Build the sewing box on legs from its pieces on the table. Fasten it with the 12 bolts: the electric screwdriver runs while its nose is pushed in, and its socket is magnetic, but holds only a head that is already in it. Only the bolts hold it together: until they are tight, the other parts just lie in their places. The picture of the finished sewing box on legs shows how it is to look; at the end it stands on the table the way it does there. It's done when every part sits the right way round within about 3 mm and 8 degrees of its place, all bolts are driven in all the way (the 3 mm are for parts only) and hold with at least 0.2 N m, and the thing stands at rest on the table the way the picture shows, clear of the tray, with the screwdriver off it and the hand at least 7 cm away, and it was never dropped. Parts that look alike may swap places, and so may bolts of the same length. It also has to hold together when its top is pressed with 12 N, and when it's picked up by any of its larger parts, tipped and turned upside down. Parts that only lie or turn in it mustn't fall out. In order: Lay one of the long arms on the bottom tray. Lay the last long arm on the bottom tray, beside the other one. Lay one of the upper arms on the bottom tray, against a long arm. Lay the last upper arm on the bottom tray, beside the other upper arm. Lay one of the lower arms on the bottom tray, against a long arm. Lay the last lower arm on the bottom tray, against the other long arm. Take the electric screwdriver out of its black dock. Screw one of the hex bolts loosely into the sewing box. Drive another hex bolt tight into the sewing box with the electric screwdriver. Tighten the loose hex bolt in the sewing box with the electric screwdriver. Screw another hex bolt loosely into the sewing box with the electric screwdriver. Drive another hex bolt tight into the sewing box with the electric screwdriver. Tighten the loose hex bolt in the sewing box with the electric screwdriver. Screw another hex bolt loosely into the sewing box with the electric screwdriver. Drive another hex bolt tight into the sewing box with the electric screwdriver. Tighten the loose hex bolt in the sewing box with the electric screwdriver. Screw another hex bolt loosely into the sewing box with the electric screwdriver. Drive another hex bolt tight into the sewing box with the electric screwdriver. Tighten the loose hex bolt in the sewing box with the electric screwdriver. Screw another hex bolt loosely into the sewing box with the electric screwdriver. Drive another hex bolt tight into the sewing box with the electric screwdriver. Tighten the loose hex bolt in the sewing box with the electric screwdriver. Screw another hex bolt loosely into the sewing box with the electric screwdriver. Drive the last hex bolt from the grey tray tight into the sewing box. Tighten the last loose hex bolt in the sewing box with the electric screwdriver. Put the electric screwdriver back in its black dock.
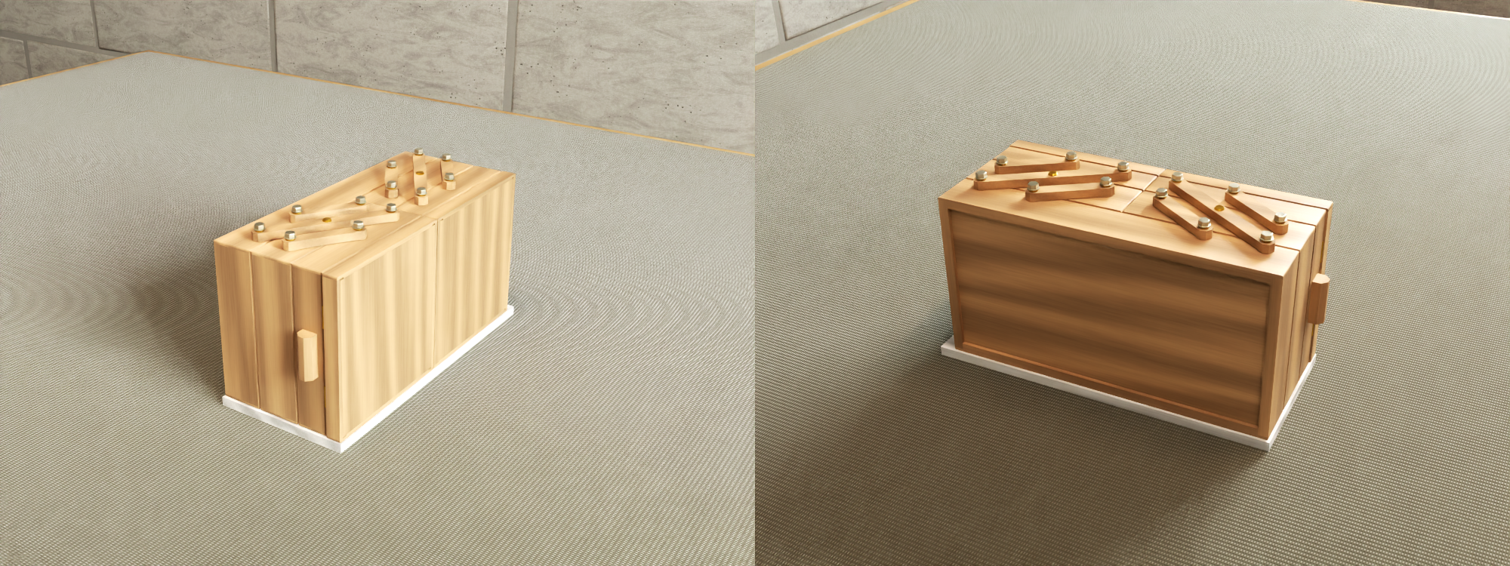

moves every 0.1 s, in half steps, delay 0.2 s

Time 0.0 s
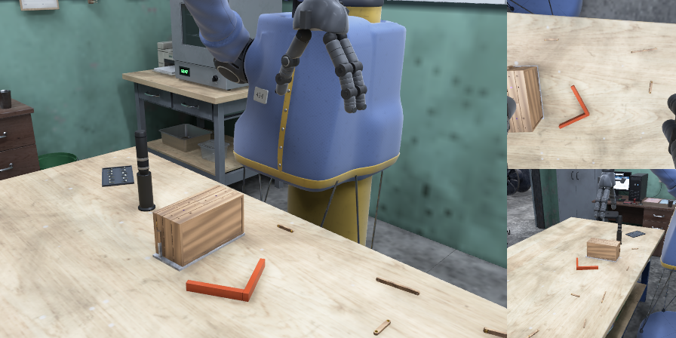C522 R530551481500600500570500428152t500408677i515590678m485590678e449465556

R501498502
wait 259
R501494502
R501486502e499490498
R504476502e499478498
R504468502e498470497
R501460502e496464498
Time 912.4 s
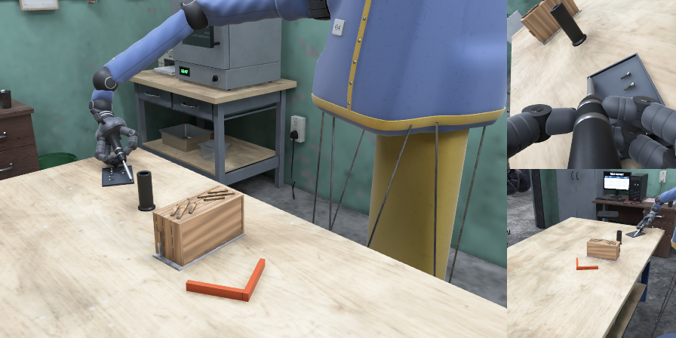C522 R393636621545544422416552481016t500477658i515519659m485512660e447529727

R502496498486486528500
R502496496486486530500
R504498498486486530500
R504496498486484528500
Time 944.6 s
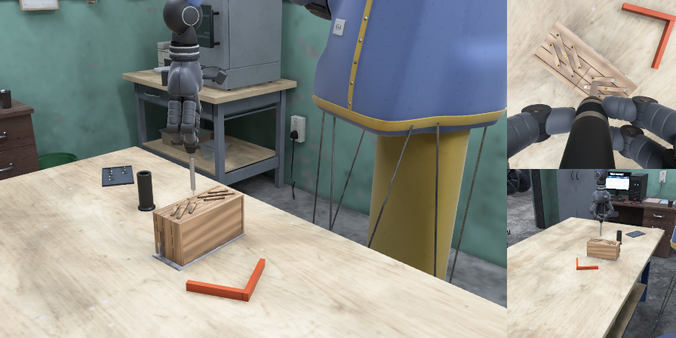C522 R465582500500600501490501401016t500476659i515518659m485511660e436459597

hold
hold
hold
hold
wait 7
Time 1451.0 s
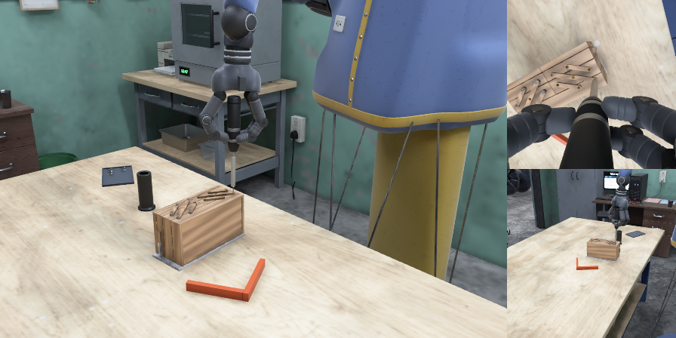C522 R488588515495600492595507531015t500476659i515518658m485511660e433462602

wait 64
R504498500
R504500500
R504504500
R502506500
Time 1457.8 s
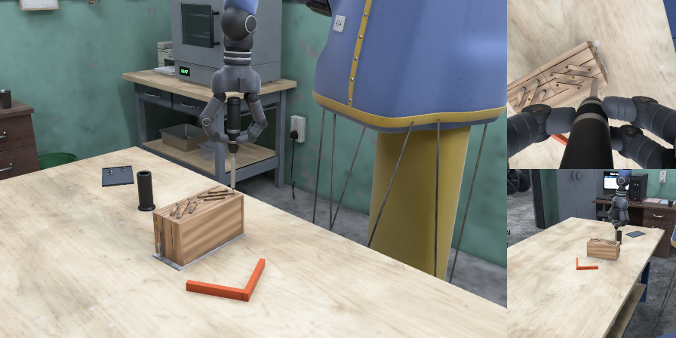C522 R488588515495600492595507531015t500476659i515518658m485511660e432462602

R502504500
hold
hold
hold
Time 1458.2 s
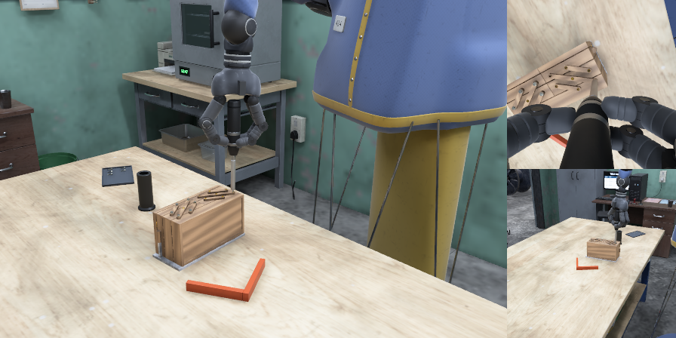C522 R488589516495600492595507531015t500476659i515518658m485511660e432463601

hold
R502500498
hold
hold
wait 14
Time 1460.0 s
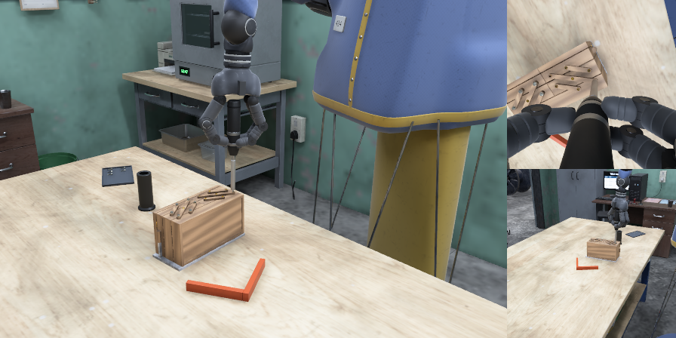C522 R488589515495600492595507531015t500476659i515518658m485511660e432463601

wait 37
R504502500
R504504500
R502506498
R502506498
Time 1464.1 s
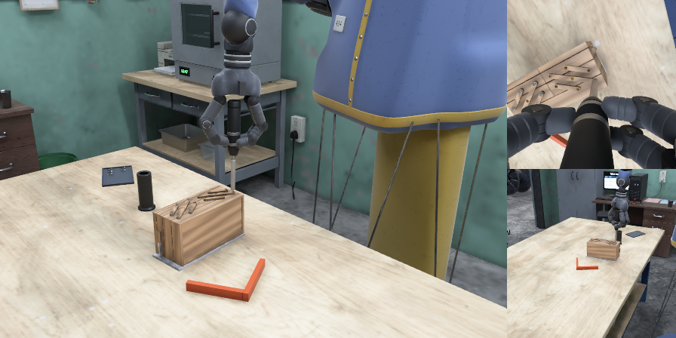C522 R488590516495600492595507531015t500476659i515518658m485511659e432463601

Rm500497499
hold
R502504500
hold
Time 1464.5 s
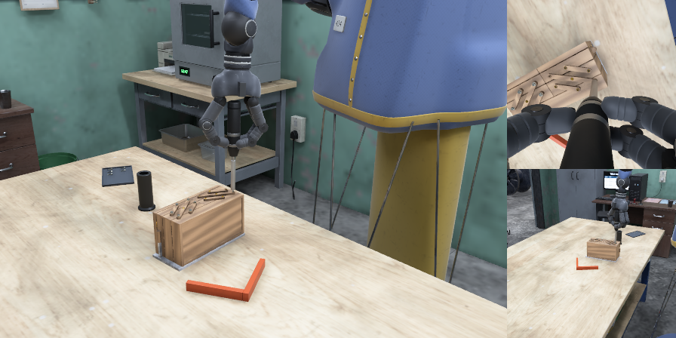C522 R488590515495600492595507531015t500476659i515518658m485511659e432464601

hold
hold
hold
hold
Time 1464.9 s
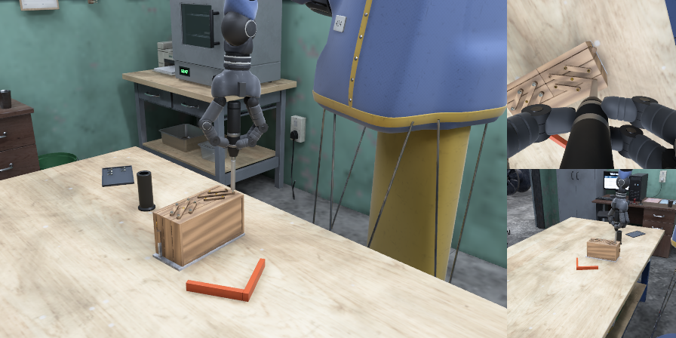C522 R488590515495600492595507531015t500476659i515518658m485511659e432464601

R504504500
hold
hold
hold
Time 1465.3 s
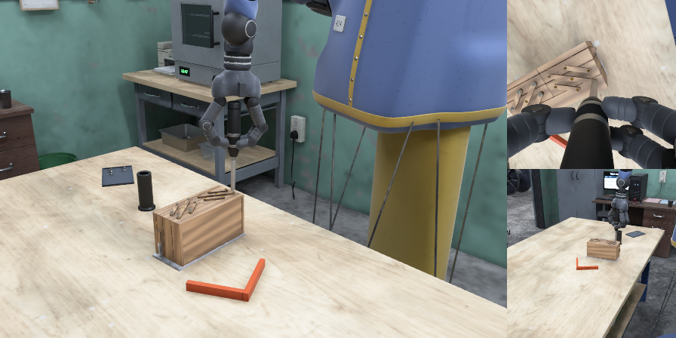C522 R488590516495600492595507531015t500476659i515518658m485511659e432464601

hold
hold
hold
hold
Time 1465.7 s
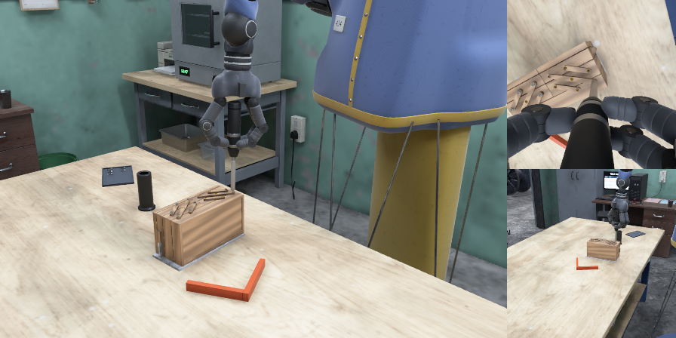C522 R488590516495600492595507531015t500476659i515518658m485511659e432464601

hold
hold
hold
hold
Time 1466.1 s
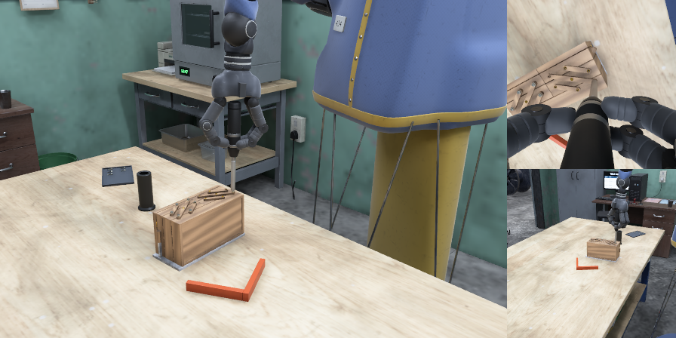C522 R488590516495600492595507531015t500476659i515518658m485511659e432464601

hold
hold
hold
hold
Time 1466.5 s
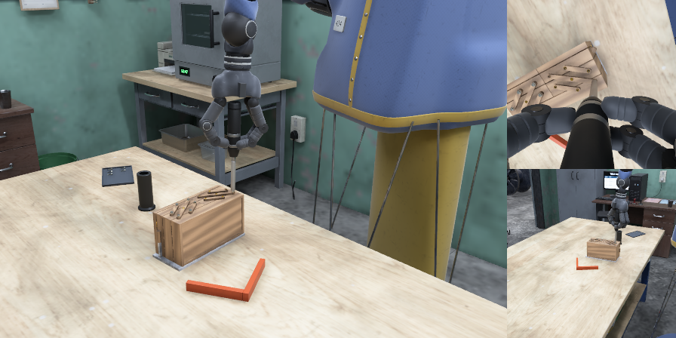C522 R488590516495600492595507531015t500476659i515518658m485511659e432464601

hold
hold
R502502498
hold
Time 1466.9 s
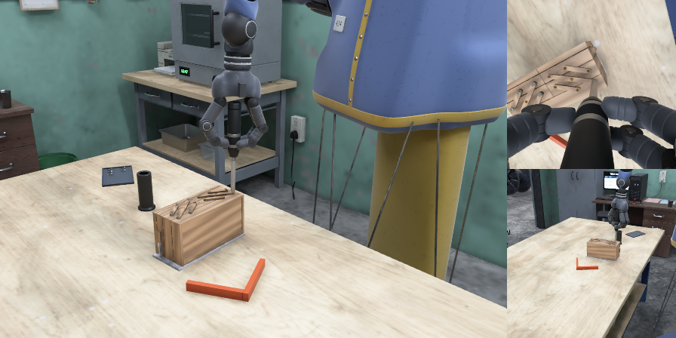C522 R488590516495600492595507531015t500476659i515518658m485511659e432464601

hold
hold
hold
hold
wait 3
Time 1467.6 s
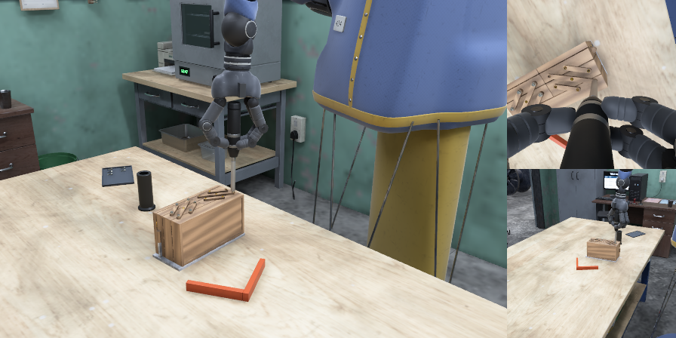C522 R488591515495600492595507531015t500476659i515518658m485511659e432464601

hold
hold
hold
hold
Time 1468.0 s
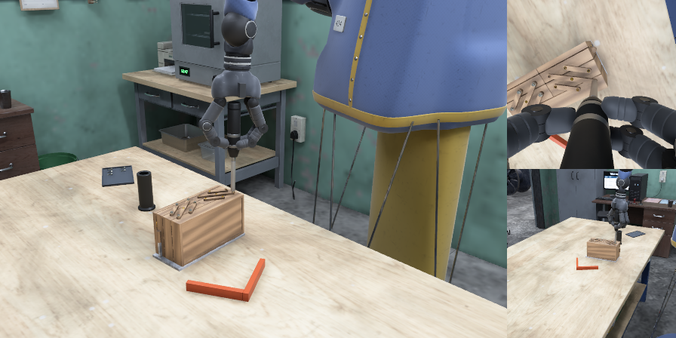C522 R488591515495600492595507531015t500476659i515518658m485511659e432464601

hold
hold
hold
hold
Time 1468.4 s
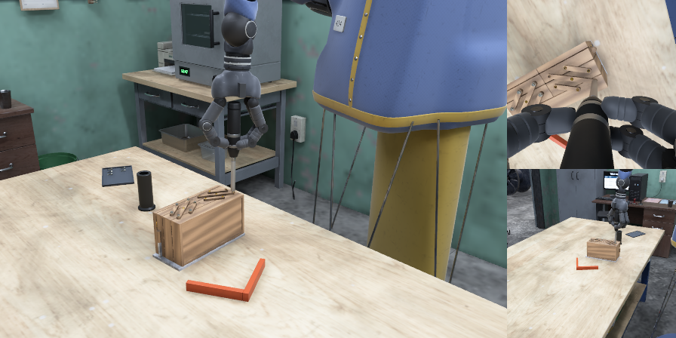C522 R488591515495600492595507531015t500476659i515518658m485511659e432464601

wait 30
R502500500
R502498500
R496496498502500494500
R488498494506500486500
R476500490508500478500
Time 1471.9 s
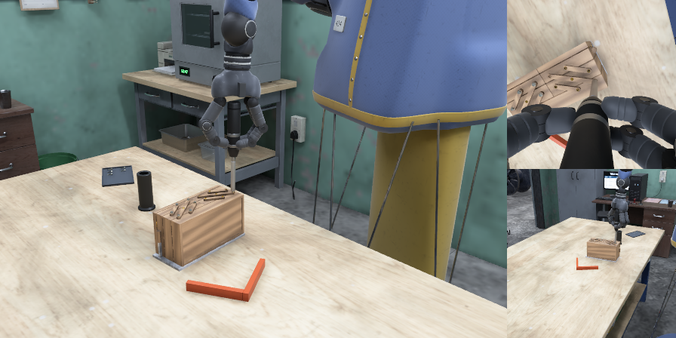C522 R488590515496600492595507531015t500476659i515518658m485511659e431464602

R470502488510500470500
R466504488511500466500
R466506485511500466500e484538522
R472506488508500470500
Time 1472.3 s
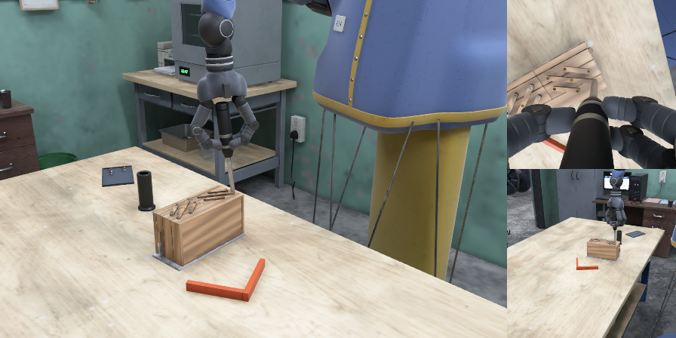C522 R483590514514599499594487531015t500476659i515518658m485511659e427471609

R480502492506500478500
R488496494504500486500
R498488494
R506480492500500502500
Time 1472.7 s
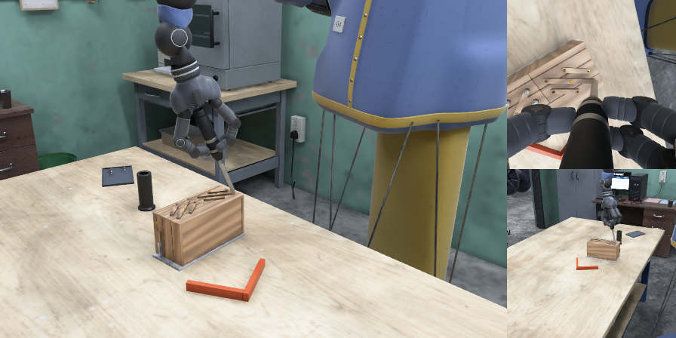C522 R477592512534594505590467529016t500476659i515518658m485511660e426477610

R516472488498500510500
R516476490498500510500
R510486494
hold
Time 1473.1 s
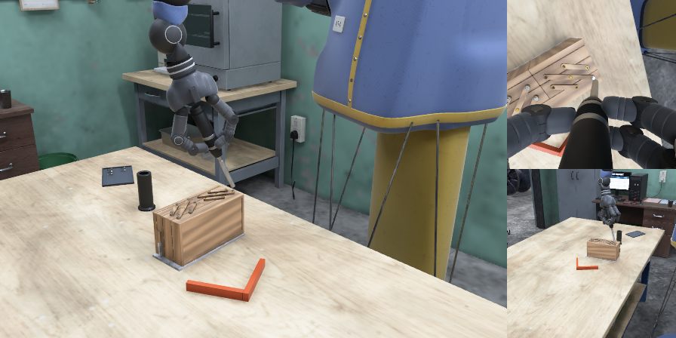C522 R479588510531595504590469530016t500476659i515518658m485511660e427473608

hold
hold
hold
hold
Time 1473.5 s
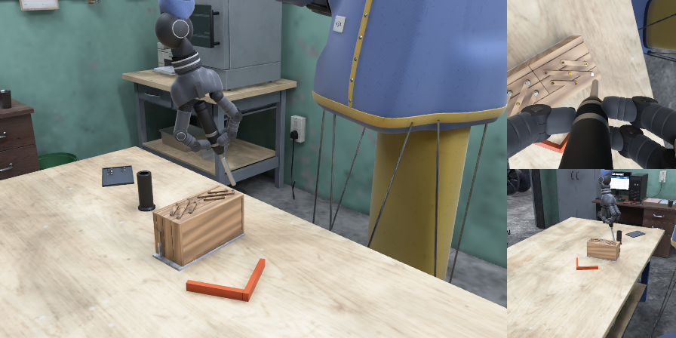C522 R479587510531595504591470530016t500476659i515518658m485511660e427473608

hold
hold
hold
hold
hold
hold
Rm500496498
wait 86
R502488500502504502500
R502470500504512504500
R494462510506522506500
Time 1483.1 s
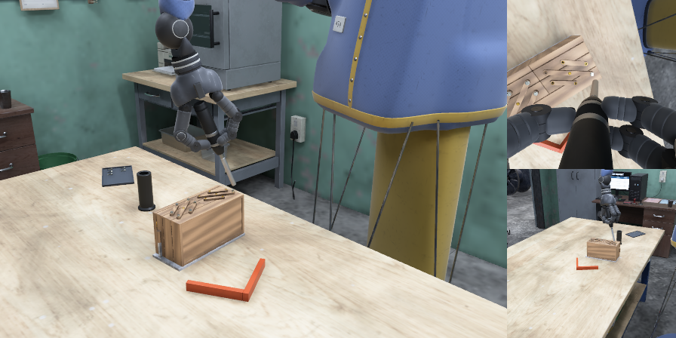C522 R479586510530595504592470527016t500476659i515518658m485511660e427473608

R480468526510530506500
R467478540512534506500e495486540
R459486545510534508500
R457490547510534508500
